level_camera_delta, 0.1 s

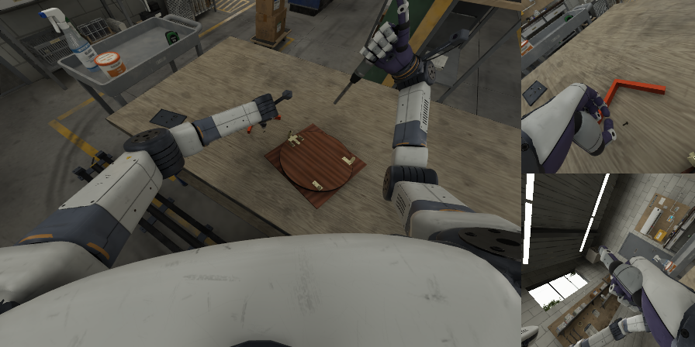R 268 182 452, -69 -38 -62, -53 -33 78, 0, tips 68 94 80, 22 37 67, 6 32 59, -11 29 57, -27 36 68. L 0 550 556, 17 98 13, 55 2 -83, 0, tips 17 -37 107, 19 -56 108, 6 -43 74, -10 -40 66, -22 -39 60. Base. Camera 606, 0 87 50, 100 0 0

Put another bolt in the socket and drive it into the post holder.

R500499499500500500500t496502500i500500496m499504497r499502496l500501497 L499526498500500500500t500500500i500500500m500500500r500500500l500500500 B500500500
